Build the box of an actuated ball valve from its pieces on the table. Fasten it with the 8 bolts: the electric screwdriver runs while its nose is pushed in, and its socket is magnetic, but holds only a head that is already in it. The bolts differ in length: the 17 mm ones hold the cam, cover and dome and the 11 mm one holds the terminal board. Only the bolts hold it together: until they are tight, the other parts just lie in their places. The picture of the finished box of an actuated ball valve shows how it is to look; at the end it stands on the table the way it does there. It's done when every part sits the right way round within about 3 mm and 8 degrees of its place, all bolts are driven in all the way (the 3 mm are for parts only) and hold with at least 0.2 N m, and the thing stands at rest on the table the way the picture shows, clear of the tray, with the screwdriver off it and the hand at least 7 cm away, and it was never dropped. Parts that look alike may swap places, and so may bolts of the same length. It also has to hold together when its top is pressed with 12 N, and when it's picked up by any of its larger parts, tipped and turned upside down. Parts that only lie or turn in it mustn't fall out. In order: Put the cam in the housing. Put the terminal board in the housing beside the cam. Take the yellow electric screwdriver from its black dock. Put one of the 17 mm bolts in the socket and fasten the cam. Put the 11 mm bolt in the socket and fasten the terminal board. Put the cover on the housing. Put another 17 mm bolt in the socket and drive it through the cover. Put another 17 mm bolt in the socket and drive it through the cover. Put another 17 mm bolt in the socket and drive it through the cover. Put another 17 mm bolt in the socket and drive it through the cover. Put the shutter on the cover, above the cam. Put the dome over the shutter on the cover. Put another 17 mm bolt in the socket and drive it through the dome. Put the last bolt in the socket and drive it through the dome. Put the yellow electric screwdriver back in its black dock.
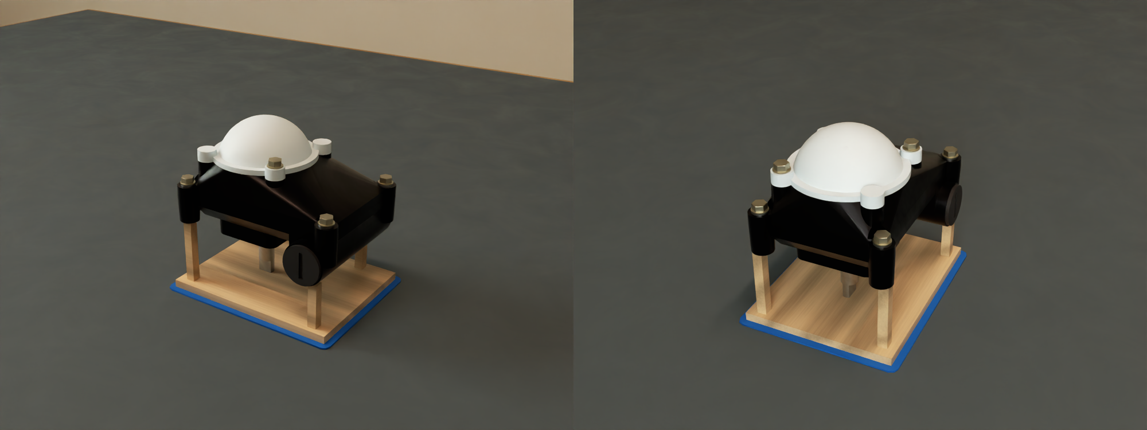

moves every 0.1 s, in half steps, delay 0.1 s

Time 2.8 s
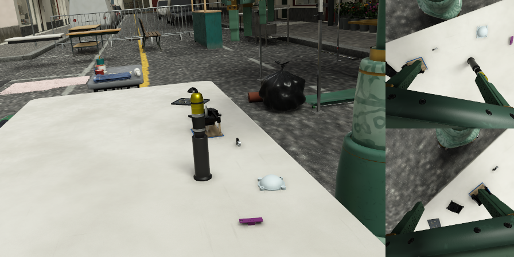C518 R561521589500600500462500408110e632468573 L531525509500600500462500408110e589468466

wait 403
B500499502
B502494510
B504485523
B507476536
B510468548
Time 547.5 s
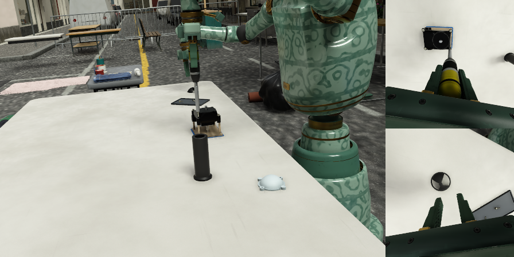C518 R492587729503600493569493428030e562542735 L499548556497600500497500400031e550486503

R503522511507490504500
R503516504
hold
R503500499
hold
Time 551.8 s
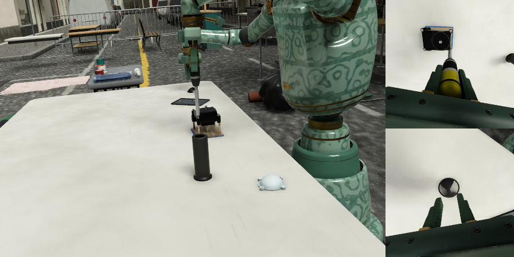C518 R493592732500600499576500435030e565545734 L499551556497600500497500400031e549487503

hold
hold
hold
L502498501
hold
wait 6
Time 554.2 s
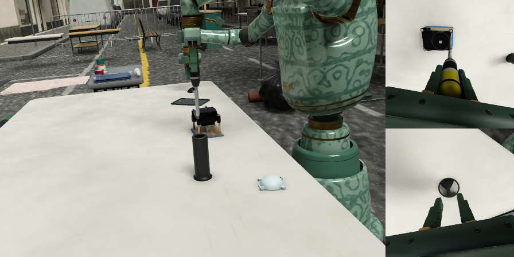C518 R493592732500600499576500435030e565545734 L498551556497600500496500400031e549488503

hold
L501500503
L501502503
hold
hold
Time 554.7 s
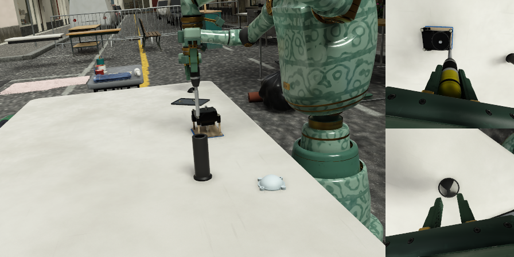C518 R493592732500600499576500435030e565545734 L498551556497600500496499400031e548488503

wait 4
L502504501
L502506501
L500508500
hold
L500506500
L502508501
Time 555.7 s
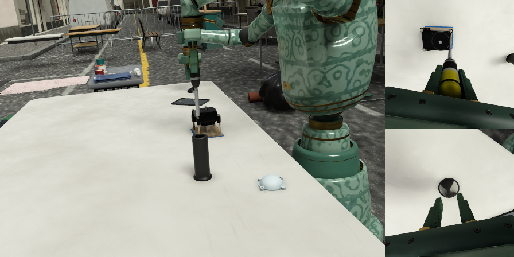C518 R493592732500600499576500435030e565545734 L498552556497600500497499400031e548488503

hold
L500508500
hold
L500508500
hold
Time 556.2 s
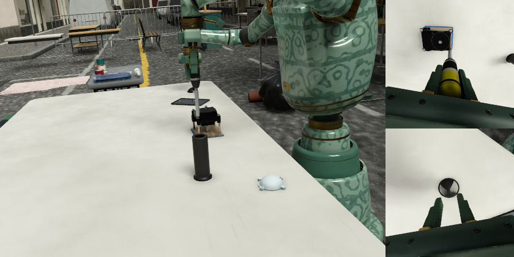C518 R493592732500600499576500435030e565545734 L498552556497600499497499400031e548488503

L502508501
L500510500
hold
hold
hold
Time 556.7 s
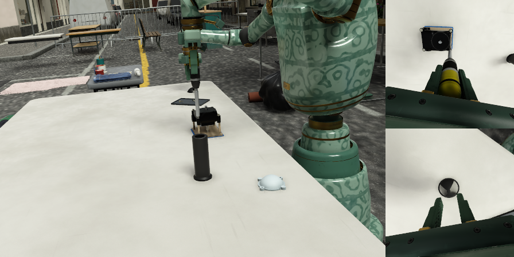C518 R493592732500600499576500435030e565545734 L498553556497600499497499400031e548488503

L502508501
L502510501
hold
hold
hold
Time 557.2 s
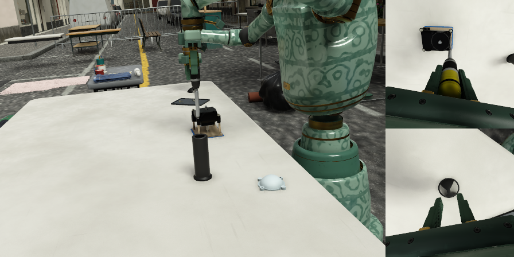C518 R493592732500600499576500435030e565545734 L499553556497600499497499400031e548488503

hold
L500510500
hold
hold
hold
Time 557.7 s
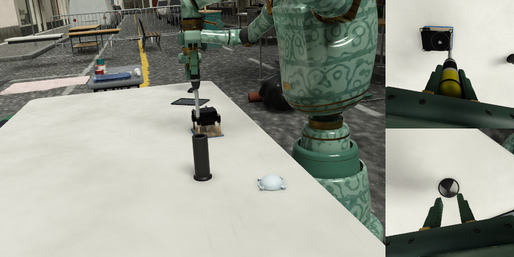C518 R493592732500600499576500435030e565545734 L498553556497600499497499400031e548489503

hold
hold
L500510500
hold
hold
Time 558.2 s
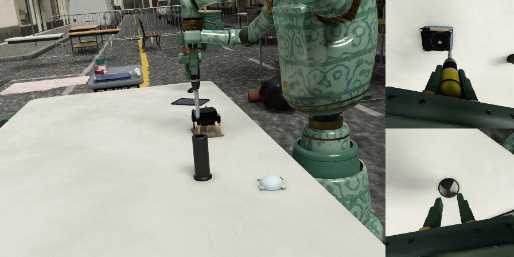C518 R493592732500600499576500435030e565545734 L498553556497600499497499400031e548489503

hold
hold
L501510503
hold
hold
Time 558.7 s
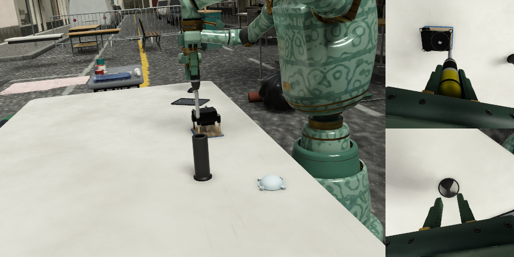C518 R493592732500600499576500435030e565545734 L498554556497600499497499400031e548489503

L500508500
L500510500
hold
hold
hold
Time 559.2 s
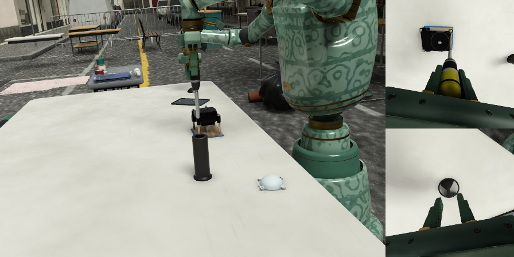C518 R493592732500600499576500435030e565545734 L498554556497600499496499400031e548489504

hold
hold
hold
Le498520495
hold
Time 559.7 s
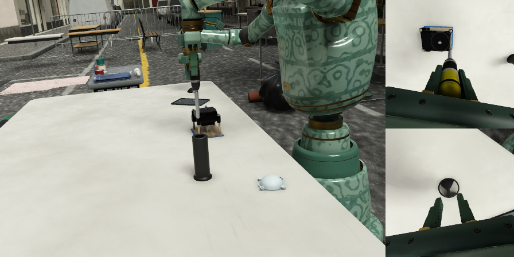C518 R493592732500600499576500435030e565545734 L498554556497600499497499400031e548489503

hold
hold
hold
hold
hold
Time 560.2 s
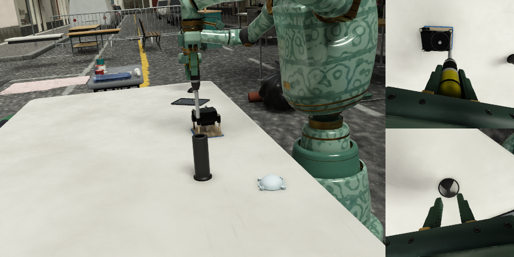C518 R493592732500600499576500435030e565545734 L498554556497600499497499400031e548491503

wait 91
R499506502
R499514502502498501500e499516493
R499528502502496501500
R501542503
R501542503500498500500
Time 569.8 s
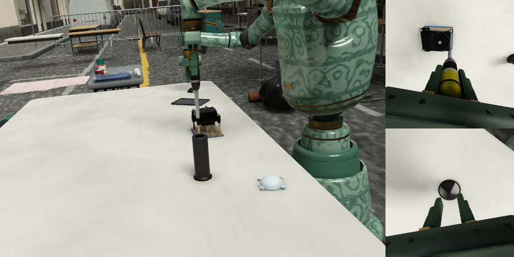C518 R493597733499600500577500436030e565548732 L498554556497600499497499400031e548491503

R499532502
R497520501
R498512499
R500506500
R500506500
